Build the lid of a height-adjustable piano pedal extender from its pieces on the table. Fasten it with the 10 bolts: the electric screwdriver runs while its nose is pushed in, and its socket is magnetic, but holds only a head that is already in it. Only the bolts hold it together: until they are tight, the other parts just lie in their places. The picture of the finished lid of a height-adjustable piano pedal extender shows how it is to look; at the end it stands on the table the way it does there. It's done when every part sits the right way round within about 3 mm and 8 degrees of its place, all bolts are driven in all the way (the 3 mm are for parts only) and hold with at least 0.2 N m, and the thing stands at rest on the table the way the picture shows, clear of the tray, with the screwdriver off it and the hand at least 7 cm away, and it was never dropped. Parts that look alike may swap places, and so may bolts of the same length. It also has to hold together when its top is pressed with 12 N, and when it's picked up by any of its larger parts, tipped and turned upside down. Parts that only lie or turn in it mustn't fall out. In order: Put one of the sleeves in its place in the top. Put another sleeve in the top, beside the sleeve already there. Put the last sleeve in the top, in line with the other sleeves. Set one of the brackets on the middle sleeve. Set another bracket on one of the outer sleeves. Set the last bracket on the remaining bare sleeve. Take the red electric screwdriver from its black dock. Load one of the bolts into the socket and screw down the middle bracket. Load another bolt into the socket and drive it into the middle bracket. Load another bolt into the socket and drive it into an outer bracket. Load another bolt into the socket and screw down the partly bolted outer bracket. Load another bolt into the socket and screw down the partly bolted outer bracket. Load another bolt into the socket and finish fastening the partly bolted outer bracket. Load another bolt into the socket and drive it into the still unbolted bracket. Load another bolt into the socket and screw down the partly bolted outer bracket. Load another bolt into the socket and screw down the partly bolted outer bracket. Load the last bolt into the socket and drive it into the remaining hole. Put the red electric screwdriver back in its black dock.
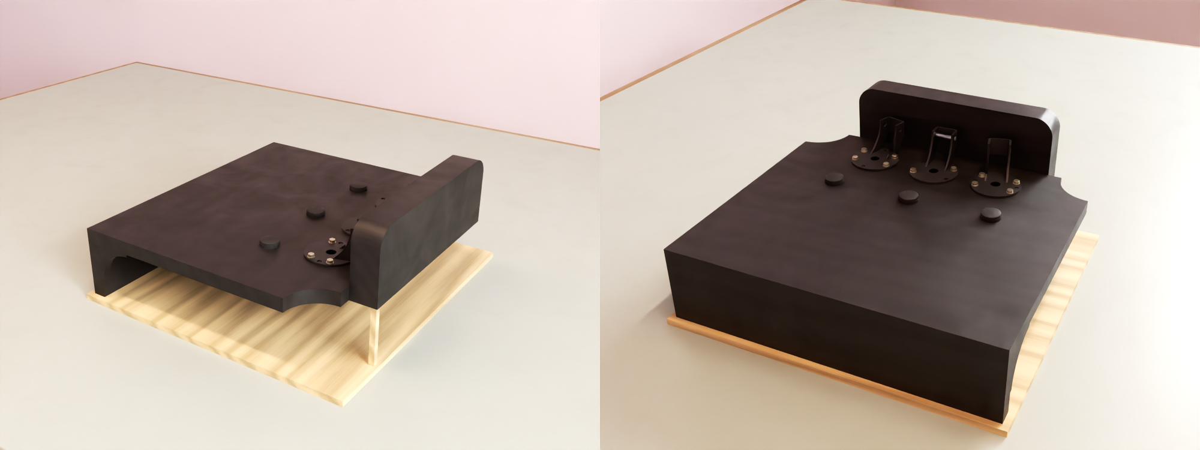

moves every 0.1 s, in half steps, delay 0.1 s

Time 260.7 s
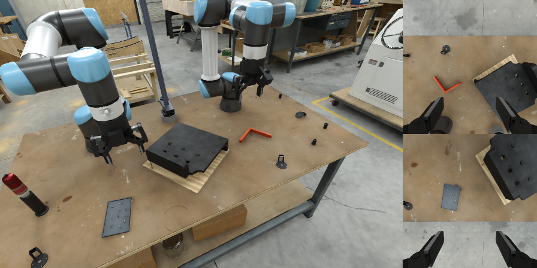C539 R437607357500600500591500541085 L540596421499600501409500459085

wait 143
L502500501500500500460
L515506505502498501460
L532514513503496503460
L554528520505494504486
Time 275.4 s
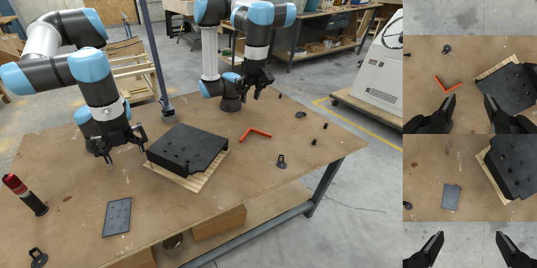C539 R437607357500600500591500541085 L543598422498600502409500458043

L575536529505492504500
L586542534506490506500
L587544535506490506500
L591546536509490505500
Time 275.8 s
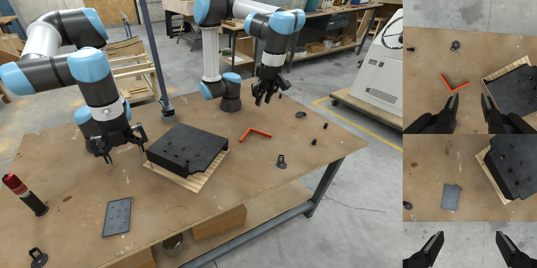C539 R437607357500600500591500541085 L561606429493600506413497451040

L591544536509490505500
L591544536507490504500
L590546534507490504500
L590542534509490505500
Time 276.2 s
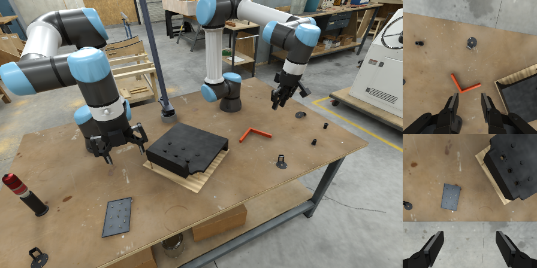C539 R437607357500600500591500541085 L580616437488599511417496445040

L593542537509490505500
L591540538507490504500
L590544540509490505500
L590544540509490505500
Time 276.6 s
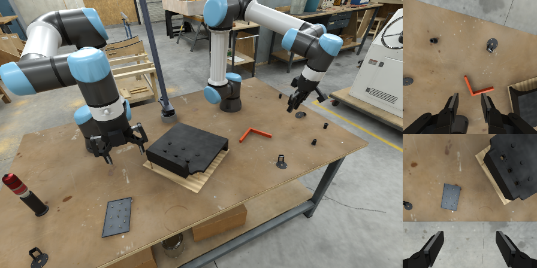C539 R437607357500600500591500541085 L601625445482597516422495438040

L589544538509490505500
L589542536509490505500
L588542533507490504500
L587542535507492504500
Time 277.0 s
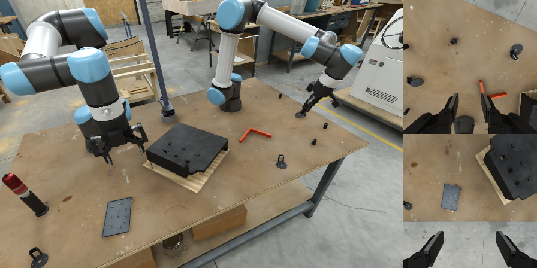C539 R437607357500600500591500541085 L620635453476595519427496432040

L587546537509492505500
L591546536509490505500
L590542534507490504500
L591542532507490504500
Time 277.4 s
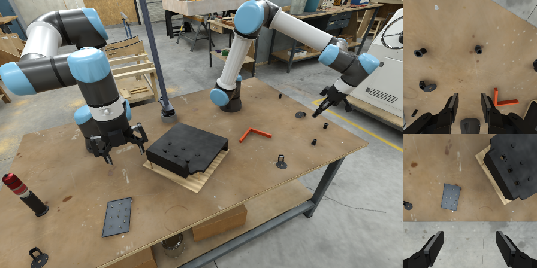C539 R437607357500600500591500541085 L639644460470593523432496427040

L592544533509490505500
L590544534509490505500
L589544536507490504500
L580540531507492504500
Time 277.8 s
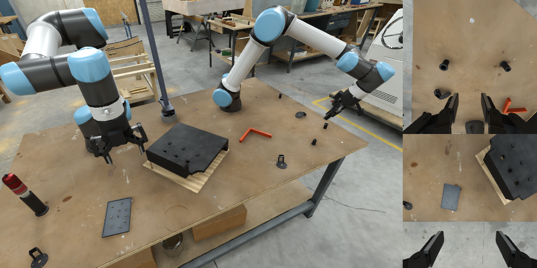C539 R437607357500600500591500541085 L659653468464590526438498422040

L569532527507492504500
L551522519
L532514513502496501500
L515508505
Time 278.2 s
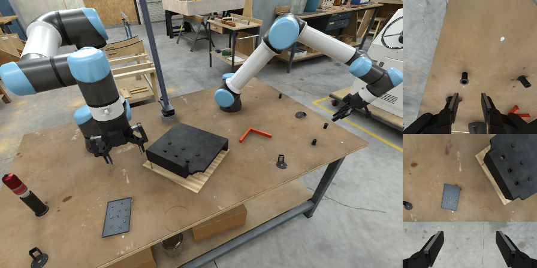C539 R437607357500600500591500541085 L671659472461588527442499419040

L506502502
hold
hold
hold
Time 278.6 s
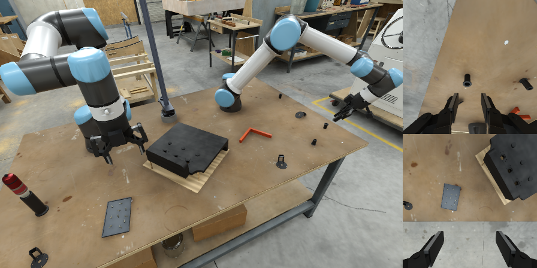C539 R437607357500600500591500541085 L672659472461588527442499419040

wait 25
L499504502
L492518510
L488532517
L483540520
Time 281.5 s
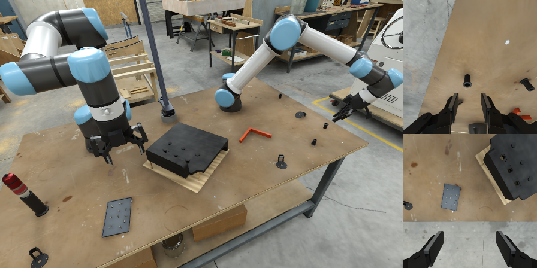C539 R437607357500600500591500541085 L671662474461588527442499419040

L484540518
L487532513
L494522506
L494514504
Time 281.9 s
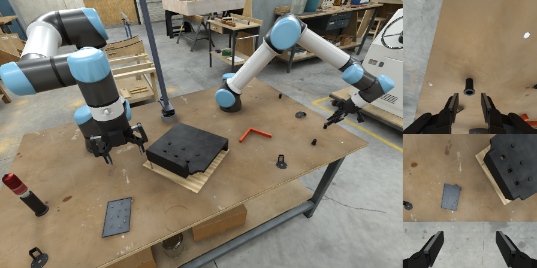C539 R437607357500600500591500541085 L668669477461588527442499419040

L495510503
L497506501
hold
L500500500
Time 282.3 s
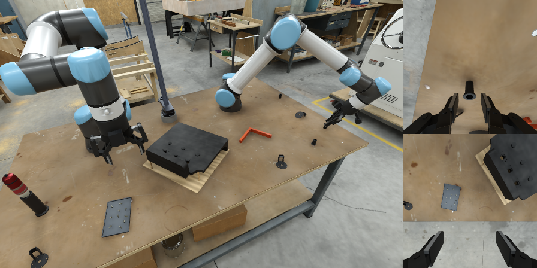C539 R437607357500600500591500541085 L667671478461588527442499419040

L500498500500500500460
hold
hold
hold
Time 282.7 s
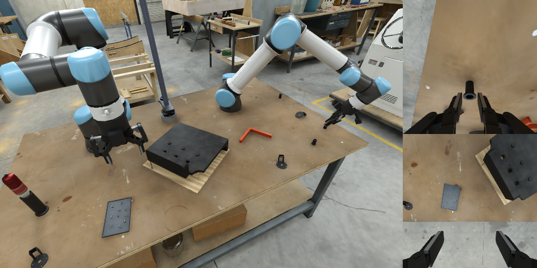C539 R437607357500600500591500541085 L667671478461588527442499419022

hold
hold
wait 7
L500494500
L498480499
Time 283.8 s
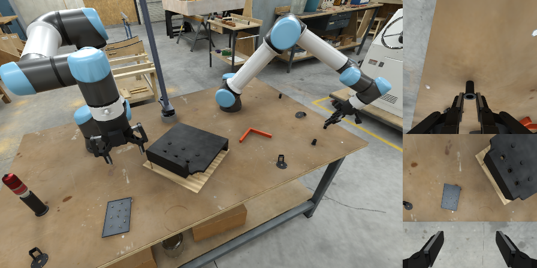C539 R437607357500600500591500541085 L667671478461588527442499419022

L498466499
L498456499
L497458501
L497466501
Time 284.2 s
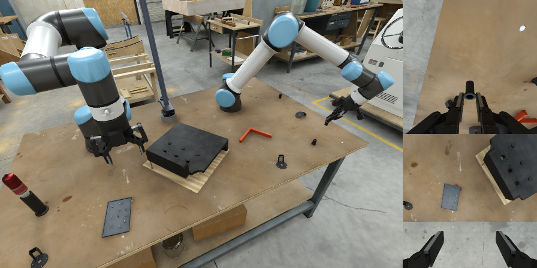C539 R437607357500600500591500541085 L666662478461588527442499419022

L499480502
hold
hold
hold
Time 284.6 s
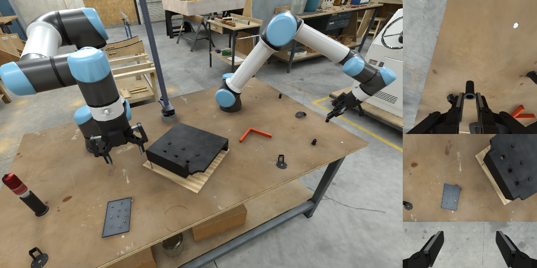C539 R437607357500600500591500541085 L666660478461588527442499419022

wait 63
L498500499
L483498494
L465494486500498500500
L440492476502494501500
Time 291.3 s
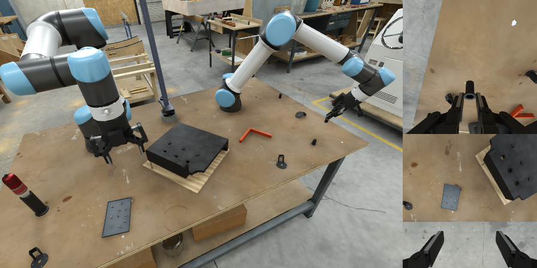C539 R437607357500600500591500541085 L662659476461588527442499418022

L421490470502492501500
L406488465500492500500
L400486465500492500500
L399486461500490500500
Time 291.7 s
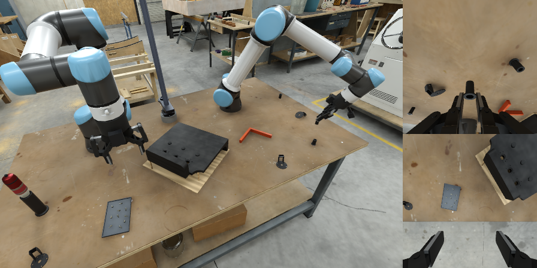C539 R437607357500600500591500541085 L643657469460588526447500415022

L402486457499490502500
L404488460499490502500
L401490463499490502500
L401486461499490502500
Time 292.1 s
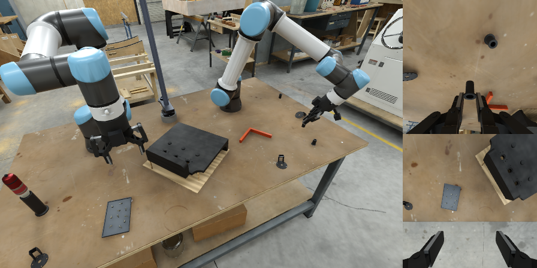C539 R437607357500600500591500541085 L622655461458588523454500411022

L403484455500492500500
L404484454500492500500
L399486456499490502500
L395484459499490502500
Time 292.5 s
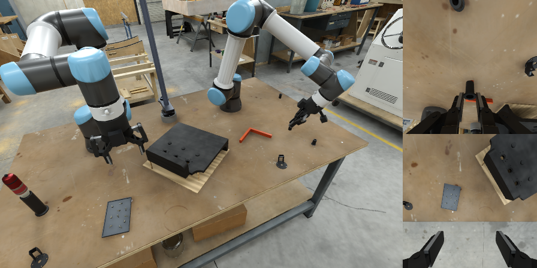C539 R437607357500600500591500541085 L600651452456588520459501409022

L397486462497490501500
L397488462497490501500
L397492460499490502500
L400490459499490502500
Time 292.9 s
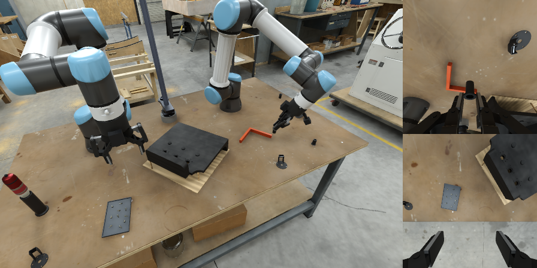C539 R437607357500600500591500541085 L577649443455588517466501406022

L402488459499490502500
L401488457499490502500
L401490457499492502500
L400490459497492501500
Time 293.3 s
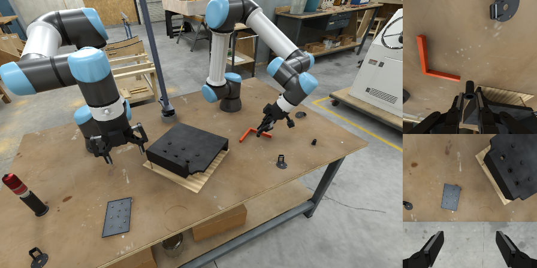C539 R437607357500600500591500541085 L555647434454587515472502404022

L402492459497490501500
L404494460499490502500
L402494459499490502500
L402490459497490501500
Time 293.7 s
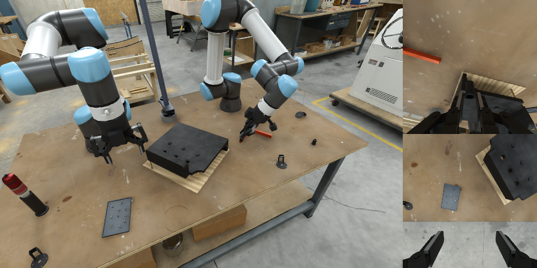C539 R437607357500600500591500541085 L534645426453587512478502402022

L402488459497490501500
L401488461499490502500
L401488463499490502500
L401488463497490501500
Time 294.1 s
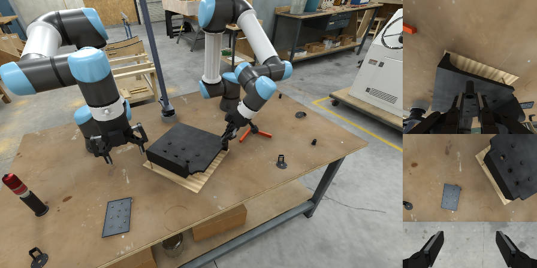C539 R437607357500600500591500541085 L512643418452587509485502401022

L401488461497490501500
L400486459499490502500
L401486457499490502500
L407494457499492502500
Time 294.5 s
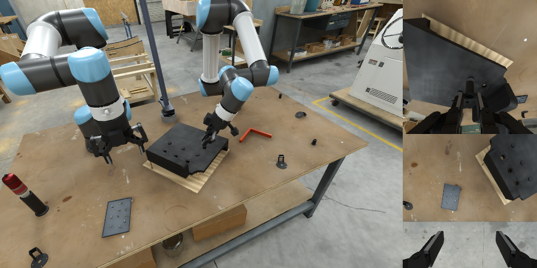C539 R437607357500600500591500541085 L491640410452588506492503400022

L415504457497492501500
L444520467497494501500
L471532478
L488536486
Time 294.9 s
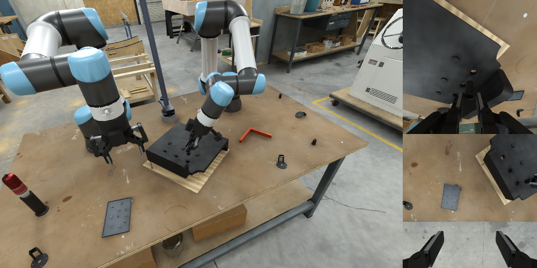C539 R437607357500600500591500541085 L477644403452588504496502400022

L495532490
L498520493
hold
L501500498
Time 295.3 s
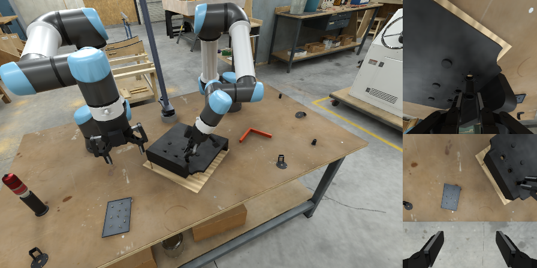C539 R437607357500600500591500541085 L476648402452587504496502400022

hold
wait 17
L499506502
L497510501
L497512501498498499500
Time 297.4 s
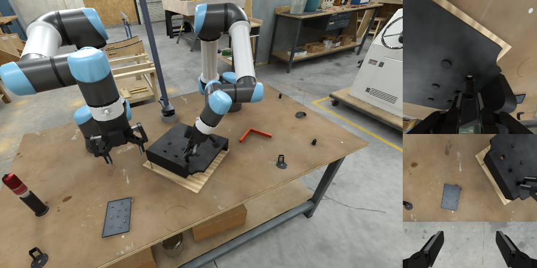C539 R437607357500600500591500541085 L476649402452587504496502400022

L500510500
L500508500
L500508500
L500506500
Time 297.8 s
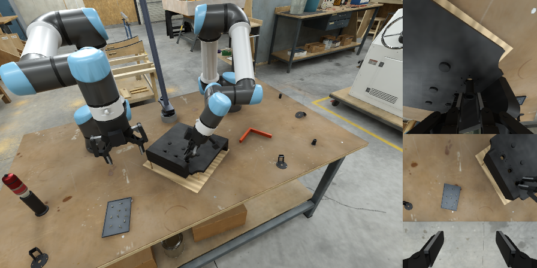C539 R437607357500600500591500541085 L476651402452588502497501400022

L500506500
L500506500
L500508500
L500500500
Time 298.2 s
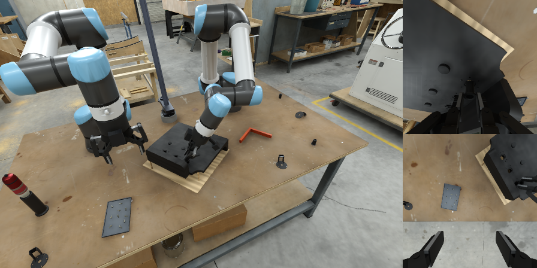C539 R437607357500600500591500541085 L476653402452588503497501400022

hold
hold
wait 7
L501502498
L503506499
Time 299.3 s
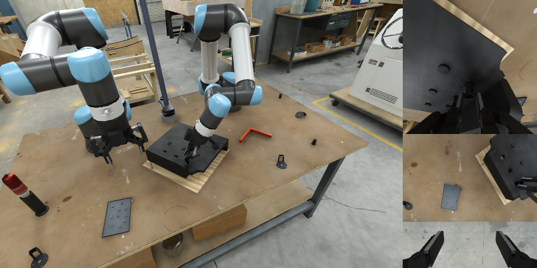C539 R437607357500600500591500541085 L476652402452588502497501400022

L501508498
L501510498
L501510498
L501510498
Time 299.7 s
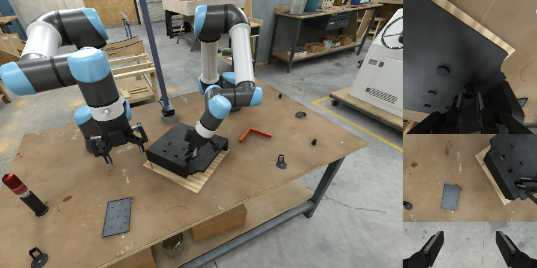C539 R437607357500600500591500541085 L476654402452588503497501400022

L501510498
L501510498
L501508498
L499506497
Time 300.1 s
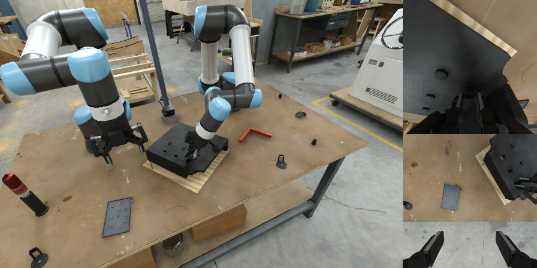C539 R437607357500600500591500541085 L476656402452588503497501400022

hold
hold
hold
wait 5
L501500498498500499514
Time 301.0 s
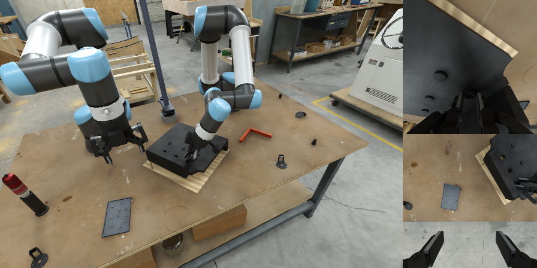C539 R437607357500600500591500541085 L476656402452588503497502400022

L501500498498500499509
hold
hold
hold
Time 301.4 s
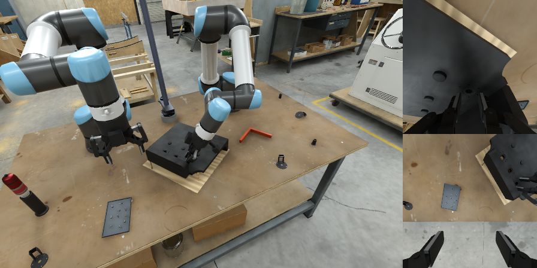C539 R437607357500600500591500541085 L476656402452588502496501400031

hold
L500494500
L498482499
L500470500
L501462498
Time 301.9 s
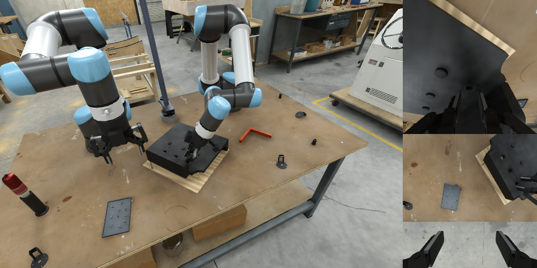C539 R437607357500600500591500541085 L476653402452588502497501400031

L501462498
L500466500
L499478502
hold
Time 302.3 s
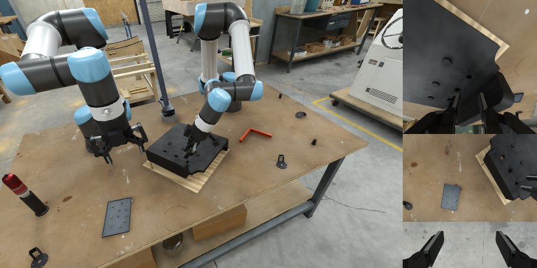C539 R437607357500600500591500541085 L476646402452588502497501400031

hold
hold
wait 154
L499492502
L501476503
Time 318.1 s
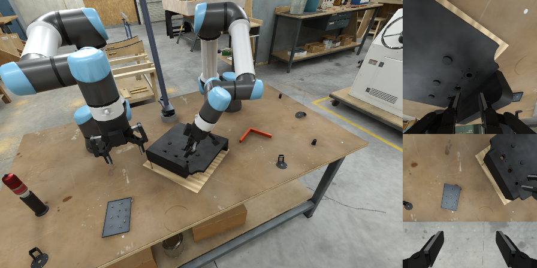C539 R437607357500600500591500541085 L476645402452588502497501400031

L515468513500502500500
L543480537500508500500
L563494559500510500500
L570502574502512501500
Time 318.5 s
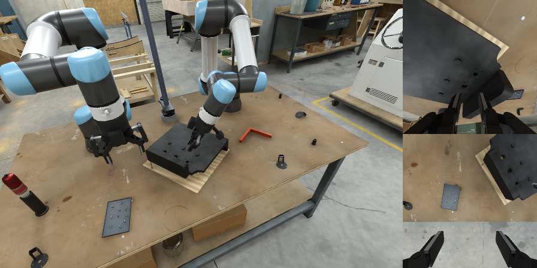C539 R437607357500600500591500541085 L484640409452588504492500400031

L575504579502512501509
L578508583500512500500
L578512583501512498500
L579512585503514499500
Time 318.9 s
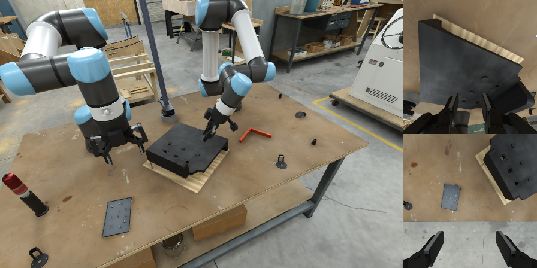C539 R437607357500600500591500541085 L501642427452587507484499401040

L581510586503514499500
L581508581503512499500
L581510581503512499500
L577512580503514497500
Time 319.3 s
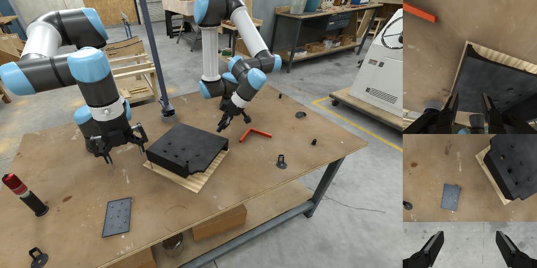C539 R437607357500600500591500541085 L518644444452587511476499403040

L574514581503514497500
L576512582503514499500
L576510582503514499500
L577510580503514499500
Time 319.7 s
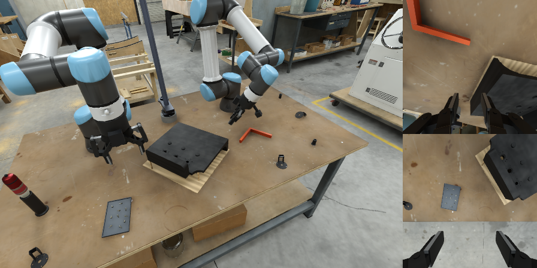C539 R437607357500600500591500541085 L534646462454587515467499406040

L576512576503514497500
L577510574503512497500
L579510574503512499500
L581510579503514499500
